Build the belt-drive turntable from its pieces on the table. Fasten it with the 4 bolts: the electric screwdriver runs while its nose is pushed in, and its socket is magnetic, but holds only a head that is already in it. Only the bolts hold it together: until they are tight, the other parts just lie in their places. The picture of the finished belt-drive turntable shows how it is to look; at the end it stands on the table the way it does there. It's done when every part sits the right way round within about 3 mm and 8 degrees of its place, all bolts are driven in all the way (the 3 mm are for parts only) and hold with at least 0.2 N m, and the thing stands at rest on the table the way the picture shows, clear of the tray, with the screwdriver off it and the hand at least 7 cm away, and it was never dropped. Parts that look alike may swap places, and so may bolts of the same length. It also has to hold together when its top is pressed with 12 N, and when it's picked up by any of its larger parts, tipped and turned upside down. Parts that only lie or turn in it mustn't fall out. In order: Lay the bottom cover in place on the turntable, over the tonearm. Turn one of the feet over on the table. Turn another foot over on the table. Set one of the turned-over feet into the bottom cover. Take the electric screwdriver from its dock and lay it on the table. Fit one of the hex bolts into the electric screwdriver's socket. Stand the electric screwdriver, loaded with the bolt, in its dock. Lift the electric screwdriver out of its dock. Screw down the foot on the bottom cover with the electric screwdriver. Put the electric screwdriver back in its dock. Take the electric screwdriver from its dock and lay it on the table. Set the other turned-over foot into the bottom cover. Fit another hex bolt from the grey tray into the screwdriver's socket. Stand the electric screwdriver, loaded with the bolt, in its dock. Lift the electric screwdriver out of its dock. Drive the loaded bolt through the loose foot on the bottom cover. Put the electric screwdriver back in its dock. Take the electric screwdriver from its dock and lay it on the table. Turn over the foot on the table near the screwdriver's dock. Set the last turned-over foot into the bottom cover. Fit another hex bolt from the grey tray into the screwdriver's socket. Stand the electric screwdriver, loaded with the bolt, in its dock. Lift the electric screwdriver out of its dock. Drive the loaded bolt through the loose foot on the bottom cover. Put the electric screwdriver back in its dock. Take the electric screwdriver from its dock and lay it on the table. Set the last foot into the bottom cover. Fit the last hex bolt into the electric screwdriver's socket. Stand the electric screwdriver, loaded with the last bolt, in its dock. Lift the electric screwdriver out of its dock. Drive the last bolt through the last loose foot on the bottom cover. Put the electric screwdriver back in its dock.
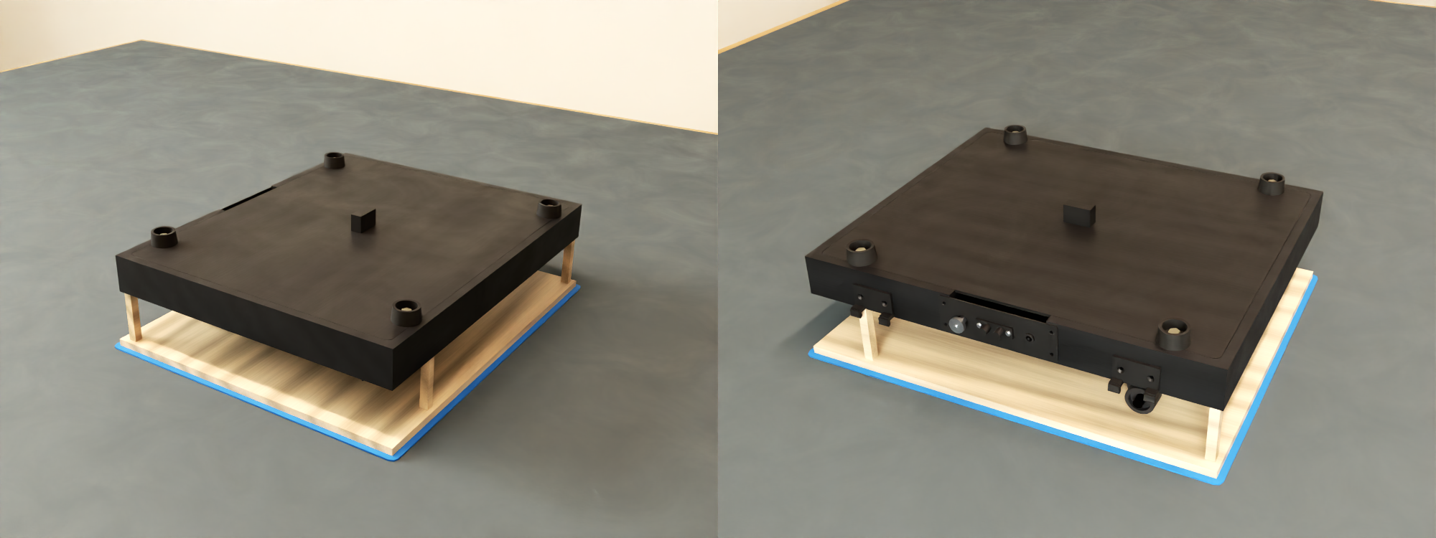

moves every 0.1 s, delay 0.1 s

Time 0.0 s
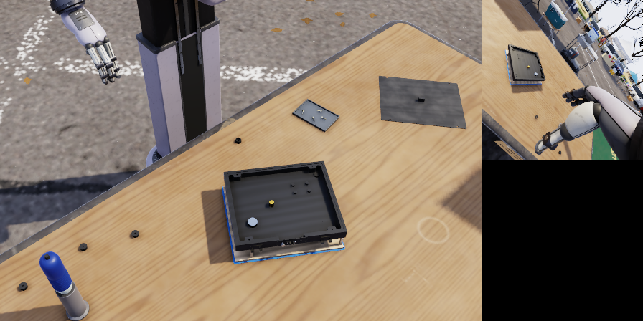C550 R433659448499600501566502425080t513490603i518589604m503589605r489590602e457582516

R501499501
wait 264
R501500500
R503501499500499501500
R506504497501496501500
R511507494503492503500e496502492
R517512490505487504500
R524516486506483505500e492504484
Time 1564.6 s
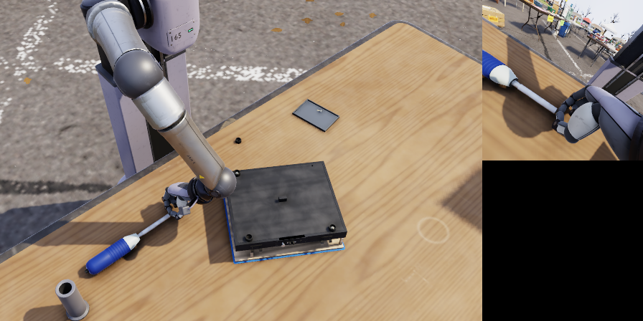C550 R462752419473593475434501575000t515533590i516543591m506537555r491535550e456650430

hold
hold
hold
hold
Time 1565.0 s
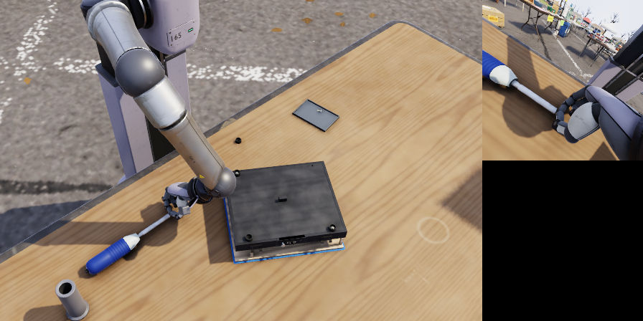C550 R462752420473593475434501575000t515533590i516543591m506537555r491535550e456650430

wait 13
Ri501497499
hold
hold
hold
hold
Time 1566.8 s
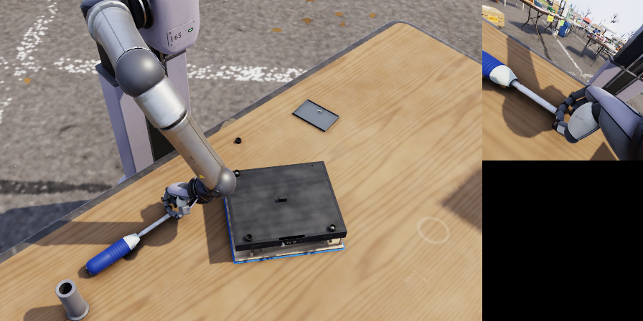C550 R462751420473593475434501575000t514533590i517543592m506537555r491535550e456650430

hold
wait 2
Ri500497498
hold
hold
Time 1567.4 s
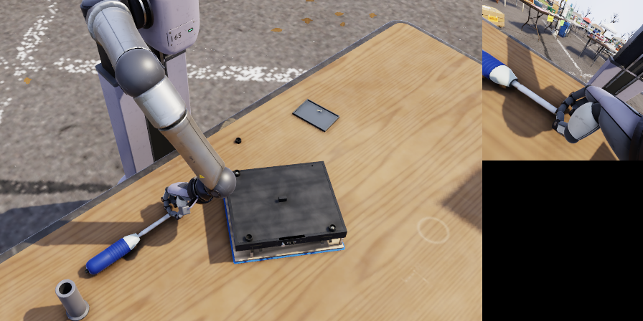C550 R462752419473593475434501575000t514533590i516543592m506537555r491535550e456650430

Rt501503499
hold
hold
hold
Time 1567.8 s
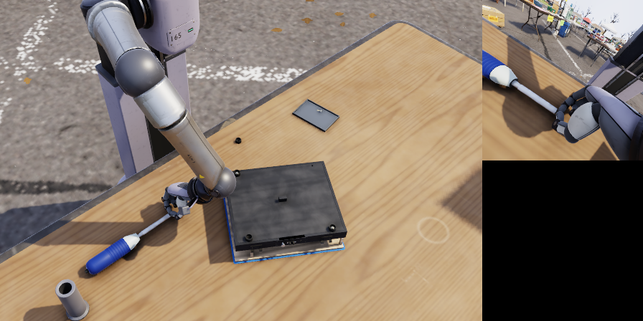C550 R462752419473593475434501575000t515533590i516543592m506537555r491535550e456650430

hold
hold
hold
hold
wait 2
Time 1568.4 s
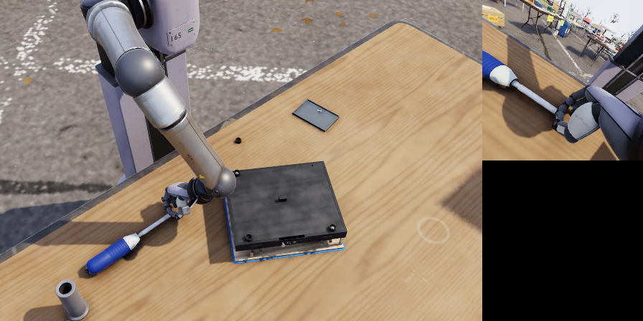C550 R462752419473593475434501575000t515533590i516543592m506537555r491535550e456650430

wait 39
R499499502
hold
R498499502
hold
R498499501
R498499502
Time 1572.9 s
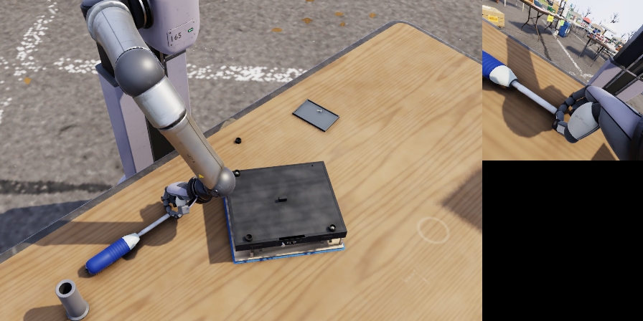C550 R462751420473593475434501575000t515533590i516543592m506537555r491535550e456650430

hold
hold
R499499502
R499499502
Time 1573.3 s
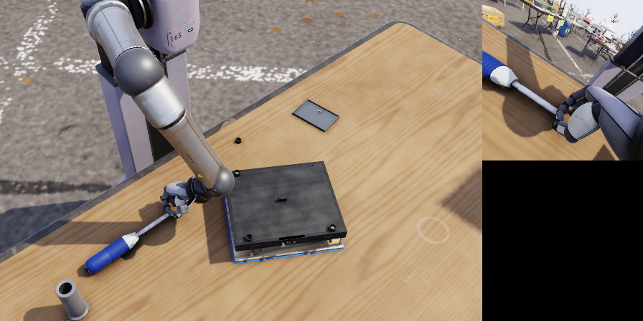C550 R461751420473593475434501575000t515533590i516543592m506537555r491535550e456650430

hold
R499499502
hold
hold
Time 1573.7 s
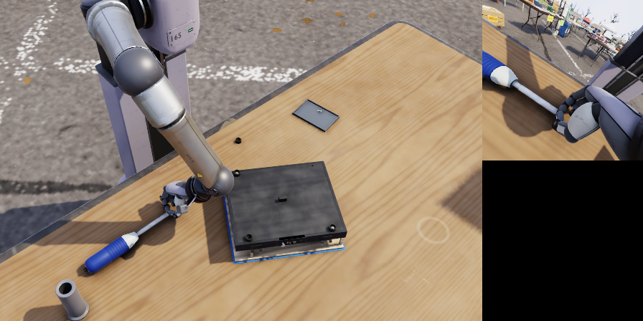C550 R461751420473593475434501575000t515533590i516543591m506537555r491535550e456650430

hold
hold
hold
hold
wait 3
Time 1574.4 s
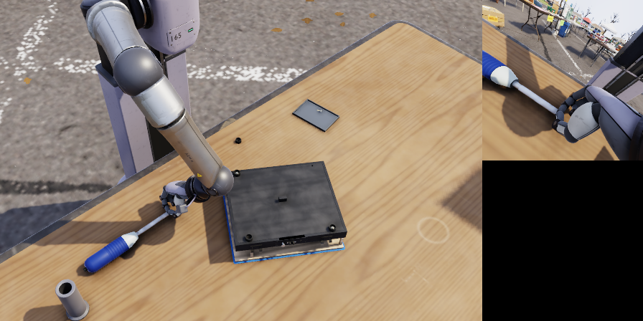C550 R461751420473593475434501575000t515534590i516543591m506537555r491535550e456650430

Re510496506
hold
hold
hold
hold
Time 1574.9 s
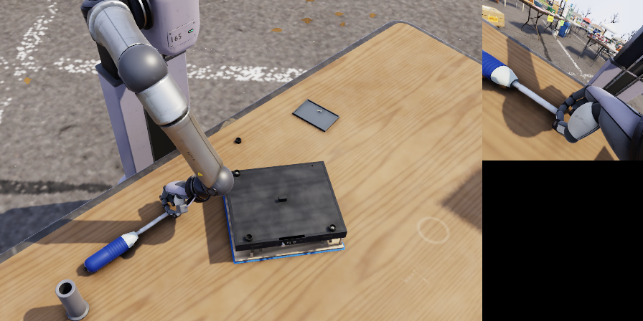C550 R461751420473593475434501575000t515534590i516543591m506537555r491535550e458649431

hold
hold
hold
hold
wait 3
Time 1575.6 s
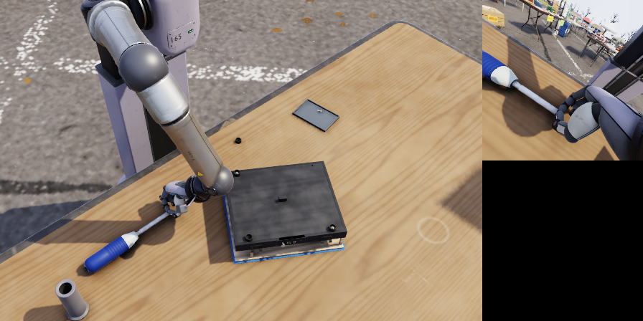C550 R461751420473593475434501575000t515534590i516543591m506537555r491535550e458649431

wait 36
R501499502
R502499502
R503499503
R504499504
R505499505
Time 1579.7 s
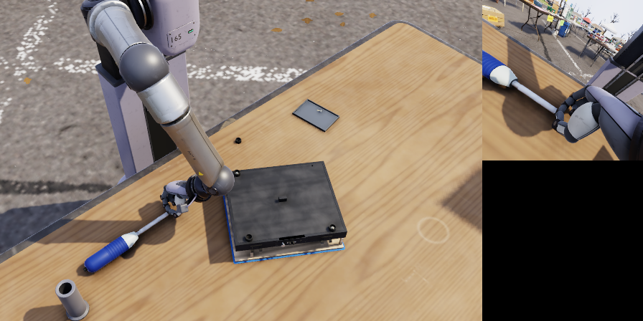C550 R462751421473593475434501575000t515534590i516543591m506537555r491535550e458649432

R505499506
R505499506
R505499505
R504500504
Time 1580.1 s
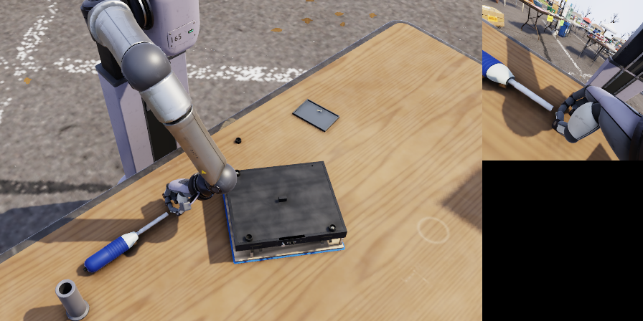C550 R463751422473593475434501575000t515534590i516543591m506537555r491535550e459649432

R503500503
hold
hold
hold
hold
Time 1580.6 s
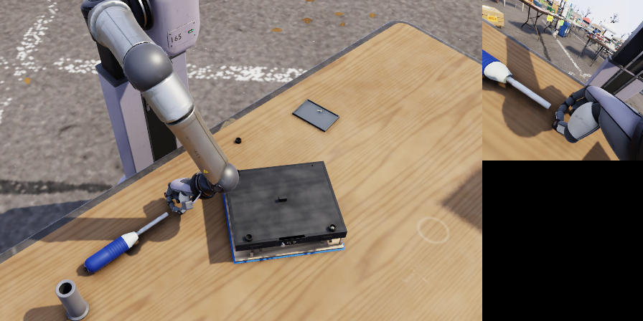C550 R464751423473593475434501575000t515534590i516543591m506537555r491535550e460649432

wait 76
R502498503
R506496506
R510496510500499498500
R514498513501499495500
R515502513501498494500
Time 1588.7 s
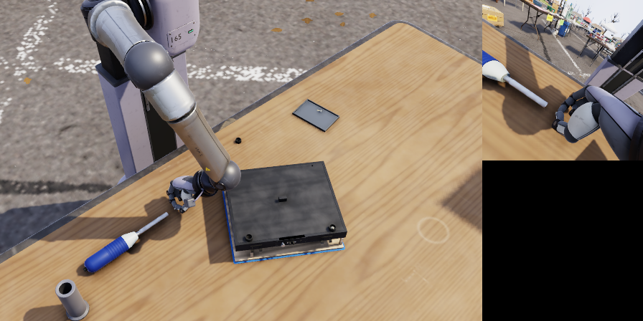C550 R466751425475593475433502575000t515534590i516543591m506537555r491535550e461648433

R513507512501499494500
R509509508501499495500
R505510505
R503508503
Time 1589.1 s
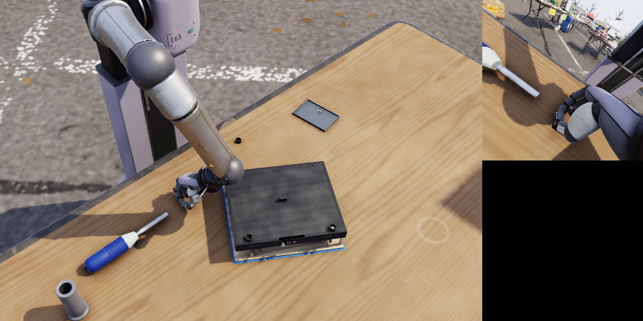C550 R469753428480595476433505574000t515534590i516543591m506537555r491535550e461649433

R501505501
R501502501
hold
hold
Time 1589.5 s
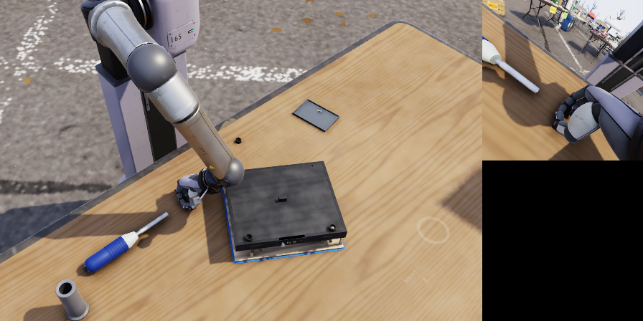C550 R470754428481595476433505574000t515533590i516543591m506537555r491535550e461650433

hold
hold
Rt500502499
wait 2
Ri500498499
Rt500501500i500499500
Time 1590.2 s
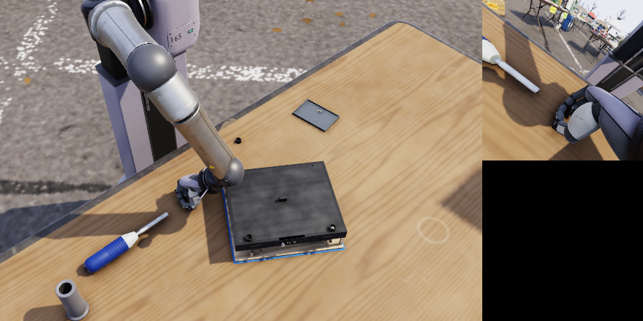C550 R470754428481595476433505574000t515533590i516543591m506537555r491535550e461650433

Rt500499500i500501500
Rt500498500i500502500
Rt500496500i500504500
Rt500495500i499505500
